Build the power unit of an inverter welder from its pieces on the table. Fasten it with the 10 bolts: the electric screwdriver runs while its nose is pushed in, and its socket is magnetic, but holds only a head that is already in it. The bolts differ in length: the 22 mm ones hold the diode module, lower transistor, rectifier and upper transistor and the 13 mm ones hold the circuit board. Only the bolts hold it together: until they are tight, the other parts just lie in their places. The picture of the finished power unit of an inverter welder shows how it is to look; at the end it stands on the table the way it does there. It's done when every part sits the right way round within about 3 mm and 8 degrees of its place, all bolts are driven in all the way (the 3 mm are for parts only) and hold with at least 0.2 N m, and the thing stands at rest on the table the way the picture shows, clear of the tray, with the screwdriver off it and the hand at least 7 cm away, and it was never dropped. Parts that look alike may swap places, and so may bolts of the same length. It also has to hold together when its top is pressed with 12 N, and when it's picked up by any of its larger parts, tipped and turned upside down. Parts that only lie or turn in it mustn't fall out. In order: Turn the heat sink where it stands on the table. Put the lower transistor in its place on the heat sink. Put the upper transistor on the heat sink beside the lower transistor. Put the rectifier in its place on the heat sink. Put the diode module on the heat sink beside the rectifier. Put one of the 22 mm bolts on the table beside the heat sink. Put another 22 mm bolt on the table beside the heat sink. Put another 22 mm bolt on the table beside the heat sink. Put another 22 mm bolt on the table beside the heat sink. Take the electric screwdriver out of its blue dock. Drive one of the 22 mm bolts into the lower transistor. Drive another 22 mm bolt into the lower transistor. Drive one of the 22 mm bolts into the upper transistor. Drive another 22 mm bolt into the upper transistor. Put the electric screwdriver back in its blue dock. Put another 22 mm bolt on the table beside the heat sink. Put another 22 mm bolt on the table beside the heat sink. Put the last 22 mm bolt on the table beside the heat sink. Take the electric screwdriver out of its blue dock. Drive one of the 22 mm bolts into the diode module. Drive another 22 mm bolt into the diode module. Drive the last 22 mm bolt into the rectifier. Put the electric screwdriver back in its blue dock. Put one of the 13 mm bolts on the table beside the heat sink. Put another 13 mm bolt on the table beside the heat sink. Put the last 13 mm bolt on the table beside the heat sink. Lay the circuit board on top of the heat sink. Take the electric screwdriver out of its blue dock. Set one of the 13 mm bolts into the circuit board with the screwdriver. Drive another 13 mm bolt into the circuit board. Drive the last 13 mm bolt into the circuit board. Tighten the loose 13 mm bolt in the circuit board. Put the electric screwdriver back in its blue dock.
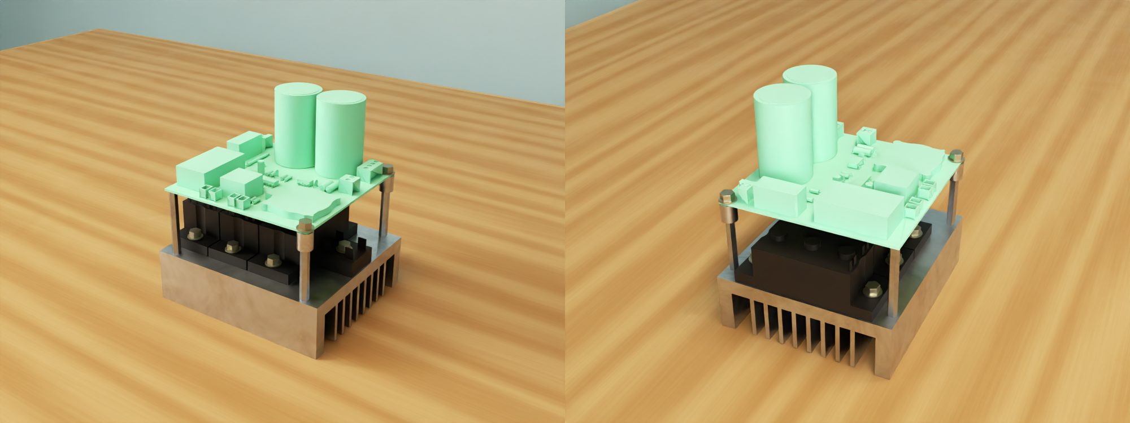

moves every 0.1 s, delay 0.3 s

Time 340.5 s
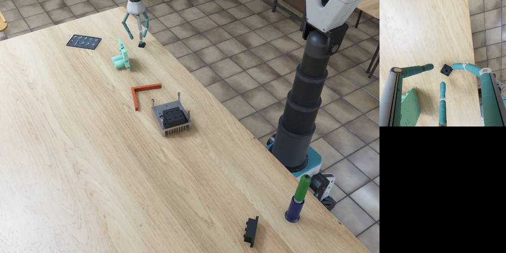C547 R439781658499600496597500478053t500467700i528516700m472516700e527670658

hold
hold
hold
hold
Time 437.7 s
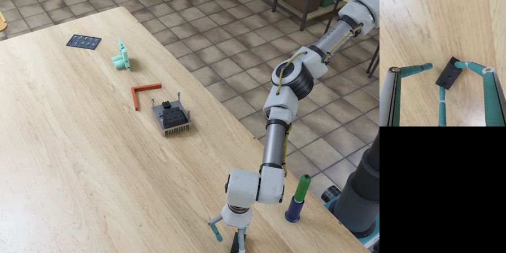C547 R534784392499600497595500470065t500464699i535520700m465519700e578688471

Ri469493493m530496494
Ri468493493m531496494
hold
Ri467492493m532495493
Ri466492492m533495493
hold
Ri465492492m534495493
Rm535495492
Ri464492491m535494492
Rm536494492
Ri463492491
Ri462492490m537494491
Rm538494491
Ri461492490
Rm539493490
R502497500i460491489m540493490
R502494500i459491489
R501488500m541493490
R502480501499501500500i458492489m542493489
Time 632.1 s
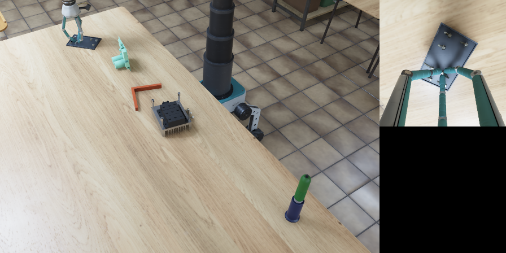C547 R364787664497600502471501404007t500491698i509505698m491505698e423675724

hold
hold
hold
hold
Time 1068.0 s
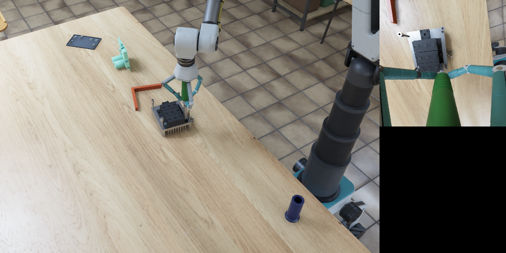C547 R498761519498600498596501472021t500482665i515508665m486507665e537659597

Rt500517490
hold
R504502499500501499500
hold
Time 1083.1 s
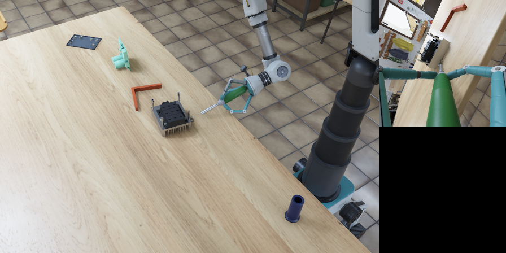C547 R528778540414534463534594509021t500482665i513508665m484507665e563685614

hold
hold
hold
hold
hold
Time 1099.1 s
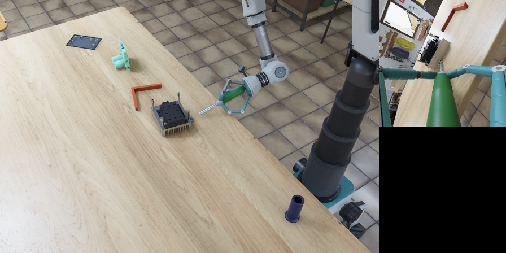C547 R526780540414533460532594509021t500482665i514507665m485508665e563685614

R494501498i487491493
R497500498
hold
hold
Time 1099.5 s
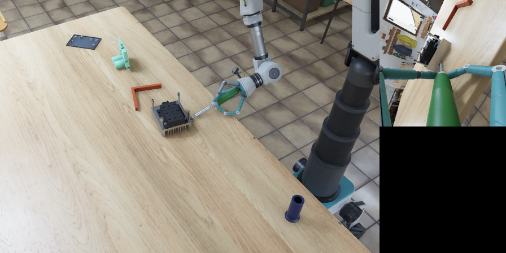C547 R521781540416531457530595510021t500482665i514507665m485508665e562684613

hold
hold
hold
hold
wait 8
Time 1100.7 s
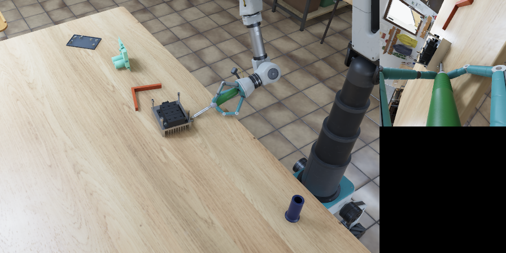C547 R521782540416532456530595510021t500482665i514507665m485508665e562684613

hold
hold
hold
Rm521483481
Rt500519489
hold
hold
hold
hold
hold
hold
hold
hold
hold
hold
hold
hold
hold
hold
hold
hold
hold
Ri488491493
hold
hold
hold
hold
hold
hold
hold
hold
hold
hold
Ri488491494m522483481
hold
hold
hold
hold
hold
hold
hold
hold
hold
hold
hold
hold
hold
hold
hold
hold
hold
Ri488492494
hold
Rm521483481
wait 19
R501497499
R500497499
R499497498
R498498498
R498498498
R498499498
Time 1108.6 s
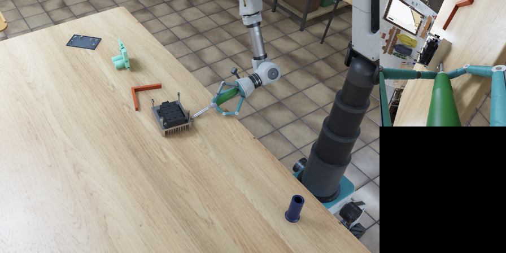C547 R520782540416532456530595510021t500482665i514508665m485508665e562684613

R498499498
hold
R499499499
hold
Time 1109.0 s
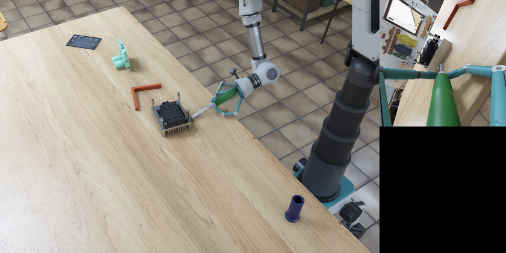C547 R519782539416532456530595510021t500482665i514508665m485508665e562684613

hold
hold
hold
hold
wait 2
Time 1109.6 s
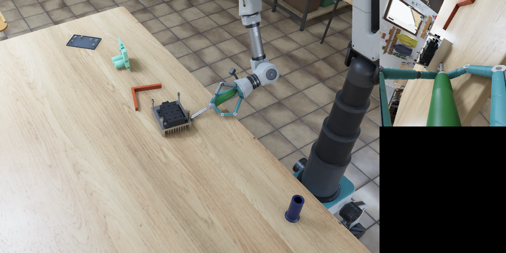C547 R519782539416531456530595510021t500482665i514508665m485508665e562684613

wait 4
R500498499
hold
hold
hold
R501499499
Rt500518489
hold
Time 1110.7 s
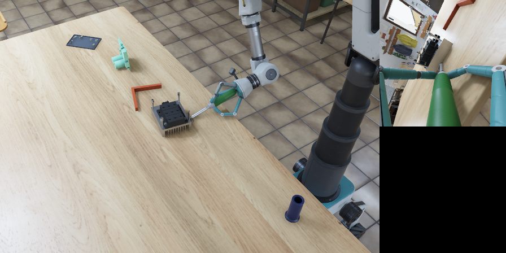C547 R518782539416531456530595510021t500482665i514508665m485508665e561684613

Rm522482480
hold
hold
Rm521483481
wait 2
Rm522483480
hold
Rm521483481
R500498499
R499498499
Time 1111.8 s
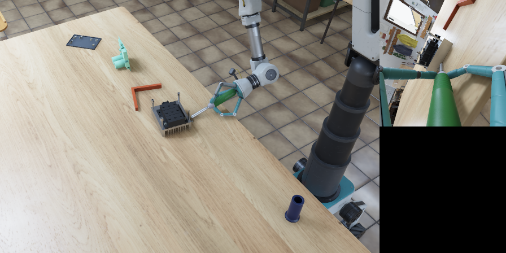C547 R518782539416531456530595510021t500482665i514507665m485508665e562684613

R498497498m522483480
hold
R499496499
R503495501m521483481
R507493503t500519489
R514492505500501499500e500496504
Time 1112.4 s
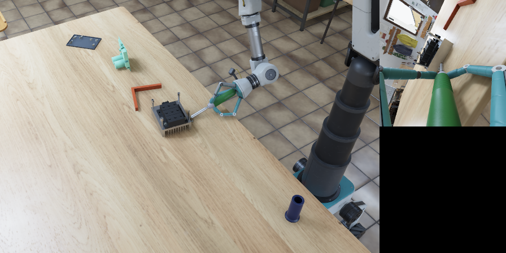C547 R518781538416531456530595510021t500482665i514507665m485508665e561684613

R521490507501503498500
R525490507501505498500
R525491505502507497500
R520494503501506498500
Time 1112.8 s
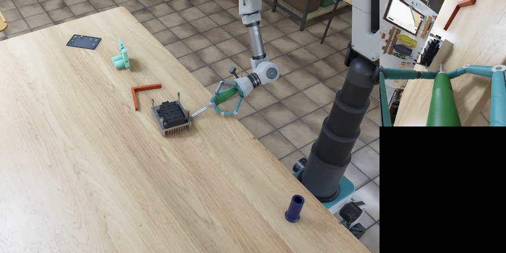C547 R519780539416532457531595510021t500482665i514508666m485508665e562683614

R512496501501504498500
hold
hold
hold
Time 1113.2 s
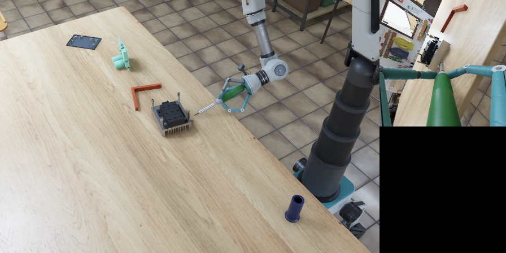C547 R527778542414535463534594509021t500482665i514508666m485508665e563683615

hold
hold
Ri488492493
hold
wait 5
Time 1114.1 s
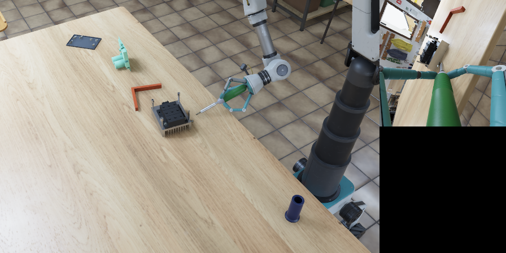C547 R528778542414535464535593509021t500482665i514508666m485508665e563684615

hold
hold
hold
hold
hold
hold
hold
hold
hold
hold
hold
Rt500518489
hold
hold
Rt500519489
hold
hold
Rt500518489
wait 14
Ri487492492
hold
hold
hold
hold
hold
hold
hold
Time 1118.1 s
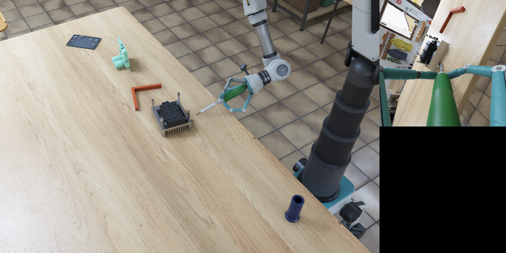C547 R528778542414535464535593509021t500482665i514508666m485508665e563684615

hold
Rm521483482
hold
hold
Rm521482481
hold
hold
Rm521483482
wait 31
Rt500518490
hold
Ri487492491
hold
hold
hold
hold
hold
hold
hold
hold
hold
hold
hold
hold
hold
hold
hold
hold
hold
Ri487491491
hold
hold
hold
hold
hold
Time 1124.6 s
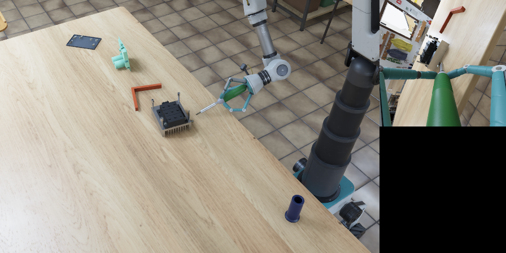C547 R528778542414535464535593509021t500482665i514508666m485508665e563684615

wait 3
R501496499500500499500
R501492499501500497500
R499485499501501494500
R497476497501502488500
R492466495501503482500
R487457493502505476500
R482450491502507471500
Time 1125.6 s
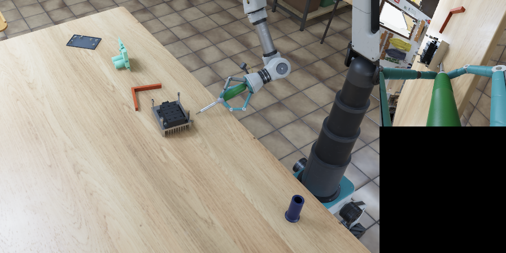C547 R528776542415538464537592509021t500482665i514508666m485508665e563681616

R479447489502508468500
R479448488502509468500
R479451487502509470500t500519489m521483482
R480456487502509472500i486491490
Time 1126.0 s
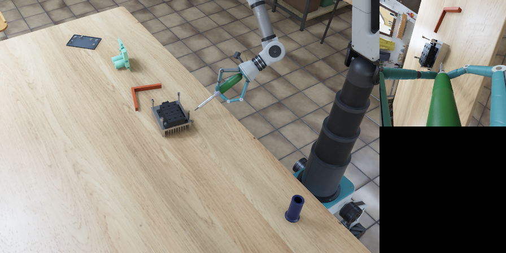C547 R523766541425559470559580508021t500482665i514508666m485508665e561664624

R476461486503510473500
R471466484504510474500
R464473481505509476500
R457479478505508478500e468507468
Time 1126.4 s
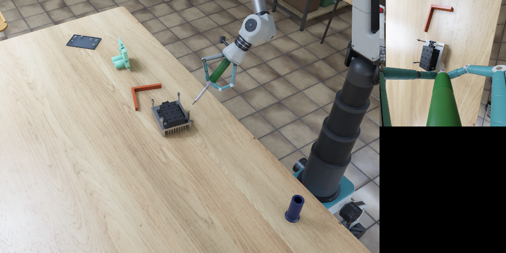C547 R517753538447582479584555502021t500482665i515508665m486507665e561648629

R451486474505508480500
R445489472505508482500
R444492471505507484500
R445493472505507485500
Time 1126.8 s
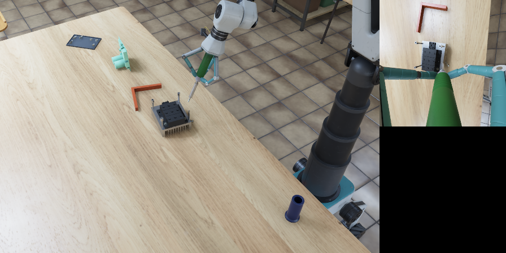C547 R506745534470595488595530494021t500482665i515508665m486507665e554647623

R451494475505506487500i486490490
R458494479504505489500t500518490m520484483
R470495485504503492500
R480495490502502495500
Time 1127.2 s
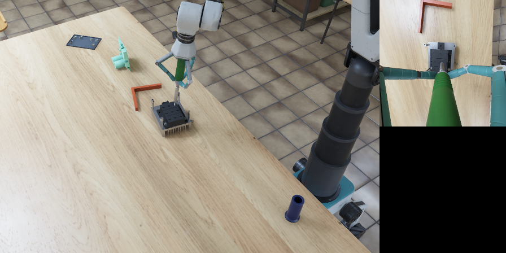C547 R488744526489599495599510487021t500482665i515508665m486507665e541652606

R490496495
R496497498501501500500m520485483
hold
hold
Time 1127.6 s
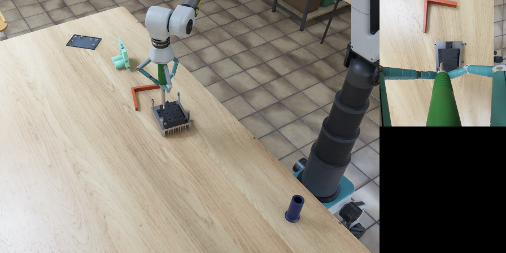C547 R477743520501600499598499482021t500482665i515508665m486507665e533654590

Rt500519489i485490490
hold
Rt500518490
hold
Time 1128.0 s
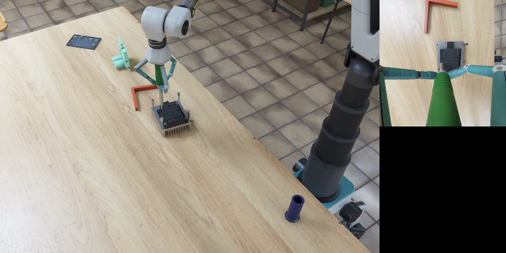C547 R475743520501600500598499482021t500482665i515508665m487507665e532654588

hold
Rt500519489
hold
Rt500518490m520485484
hold
Ri485489490
Rt500519489
hold
Rt500518490
hold
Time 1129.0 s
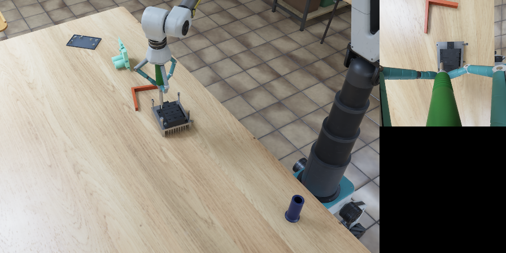C547 R475743520501600500598499482020t500482665i515508665m487507665e532654588

Ri485489489
Rt500518489
hold
hold
Rm519486484
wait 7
Rm519486485
Ri484489489
hold
hold
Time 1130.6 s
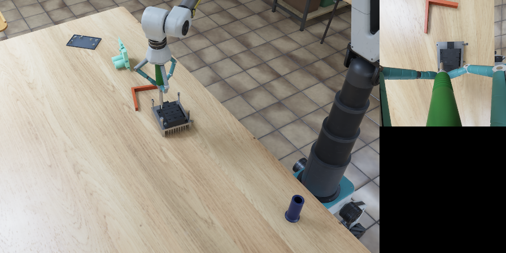C547 R475743520501600500598499482020t500482665i515508665m487507665e532654588

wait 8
Ri484488488
Rm519487485
hold
hold
hold
hold
hold
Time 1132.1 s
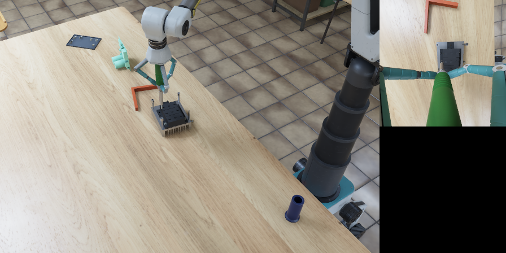C547 R475743520501600500598499482020t500482665i515507665m487507665e532654588

hold
hold
hold
Rm519487486
hold
hold
hold
hold
hold
Ri483488488
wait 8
Ri483488487m518487486
hold
hold
hold
hold
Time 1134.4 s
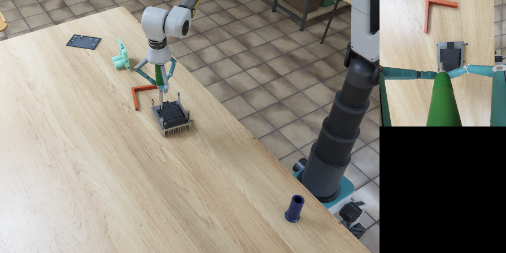C547 R475743520501600500598499482020t500482665i515507665m487507665e532654588

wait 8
Rm518488487
Rt500519489
hold
hold
hold
Ri482487487
hold
Rt500518489
hold
hold
hold
Rt500519489
hold
hold
Rt500518489i482487486
hold
hold
hold
hold
hold
hold
R502499500
R502503500
R502510499499500501500e500502499
R502517498
R502520498
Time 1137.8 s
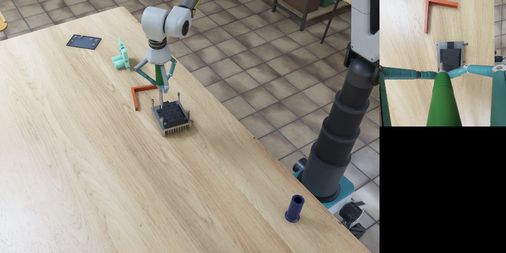C547 R475743520501600500598499482020t500482665i515507665m487507665e532654588

R502520498499500501500
R502516499
R502510500
R502505500
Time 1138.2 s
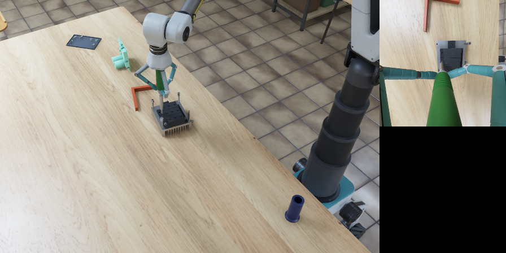C547 R475749519500600499598500482020t500482665i515507665m487507665e532655588

Rm517488488
hold
hold
hold
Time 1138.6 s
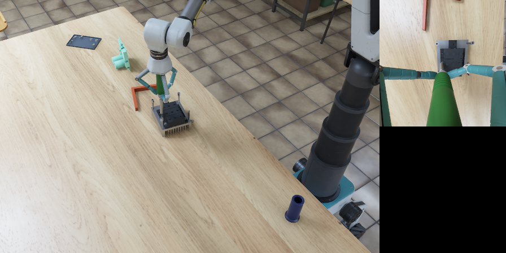C547 R475754519500600498598500482020t500482665i515507665m487507665e533657588

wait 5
Ri481487486
Rt500519488
hold
hold
Rt500518489
Ri481487485
hold
Rt500519488
hold
hold
Rt500518489
hold
Rm517489488
Rt500519488
hold
Ri481486485
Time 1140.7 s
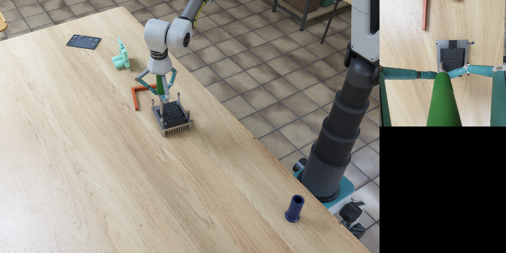C547 R475754519500600498598500482020t500482665i515508665m487507665e533658588

hold
Rt500518489
hold
hold
Rt500519488
hold
hold
Rt500518489
hold
hold
Rt500519488
Rm517489489
hold
Rt500518489
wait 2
Rt500519488
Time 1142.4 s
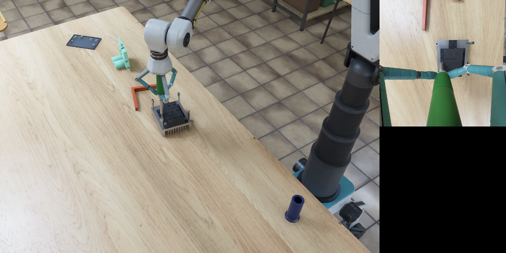C547 R475754519500600498598500482020t500482665i515507665m487507665e533658588

hold
hold
hold
Rt500518489
hold
hold
Rt500519488
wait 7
Ri480486484
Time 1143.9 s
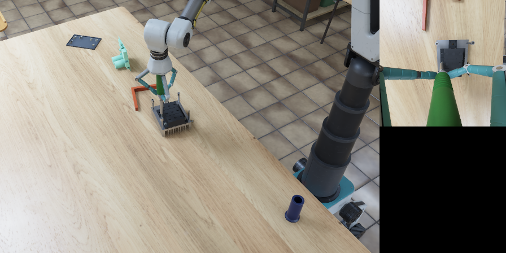C547 R475754519500600498598500482020t500482665i515507665m487507665e533658588

hold
hold
hold
hold
Rm517490489
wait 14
R503498499
R503499499
R503500500
hold
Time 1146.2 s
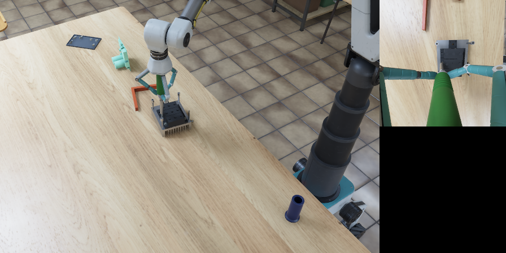C547 R475754519500600498598500482020t500482665i515508665m487507665e533658588

R502500500
R502501500
R502502500
R502502500
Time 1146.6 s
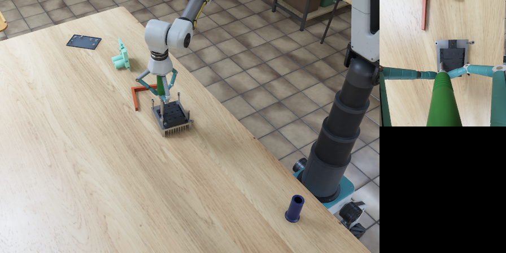C547 R476754519500600498598500482020t500482665i515508665m487507665e533658588

hold
Rm517490490
hold
hold
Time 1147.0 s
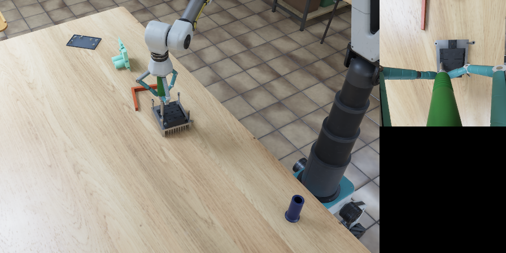C547 R476756519500600499598500482020t500482665i515508665m487507665e533658588

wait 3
R501499500
R501501500
R501503500500500499500
R501504499
R501504499
R502504499
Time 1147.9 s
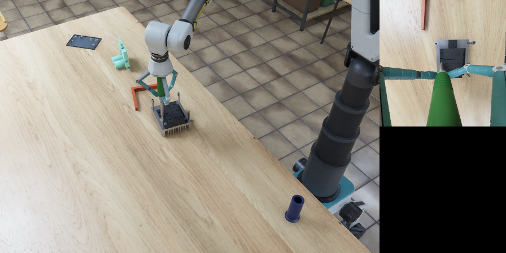C547 R476756519500600498598500482020t500482665i515508665m487507665e533659587

R502502500
R502501500
hold
hold
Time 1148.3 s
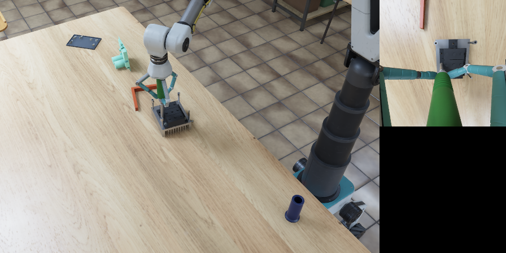C547 R476759519501600498598499482020t500482665i515507665m487507665e533660586

hold
Rm516490490
hold
hold
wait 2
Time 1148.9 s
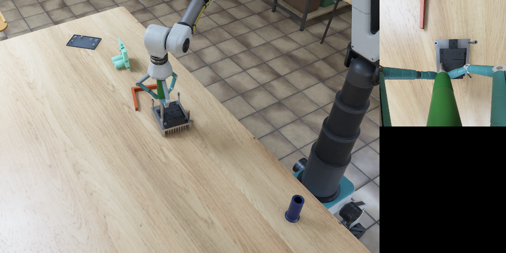C547 R476759519500600498598499482020t500482665i515508665m487507665e533660586

hold
hold
Ri479486484
hold
hold
hold
hold
hold
hold
hold
hold
hold
hold
hold
hold
Rm516491491
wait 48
Ri478486484m515492492
hold
hold
Ri479486484
hold
hold
R502501500
R501502501
R501502501500501500500
hold
hold
R502502501500501500500
hold
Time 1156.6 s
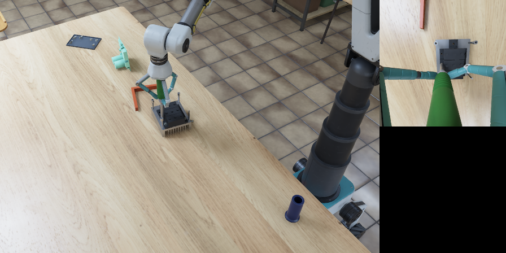C547 R476759519500600498598499481021t500482665i515508665m487507665e533660586

hold
R502502501500501500500
hold
R501503500
R501503500500501500500
hold
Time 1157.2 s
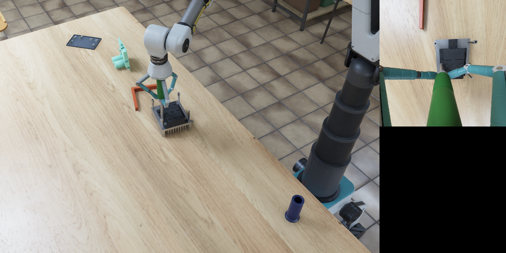C547 R476759519500600498598499480021t500482665i515508665m487507665e533660586

R502502500500501500500
hold
R502502500500501500500
hold
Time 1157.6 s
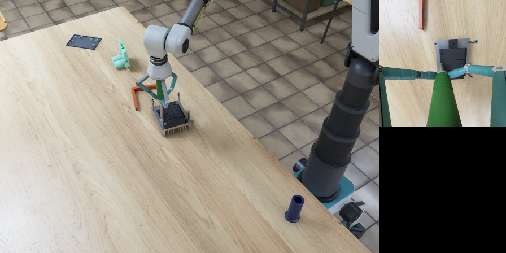C547 R475759519500600498598499479021t500482665i515508665m487507665e533660586

R503502500500501500500
hold
R503503500500501500500
hold
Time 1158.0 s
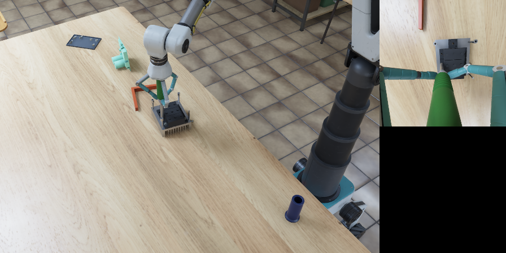C547 R475760519500600498598499478021t500482665i515508665m487507665e533660586

R502503500500501500500
hold
Ri479487485
R502503501500501500500
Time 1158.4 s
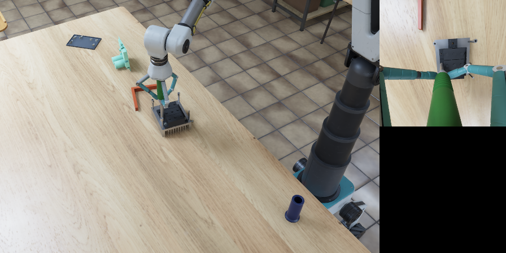C547 R476760519500600498597500477020t500482665i515508665m487507665e533660586

hold
hold
R502503501500501500500i478486484
hold
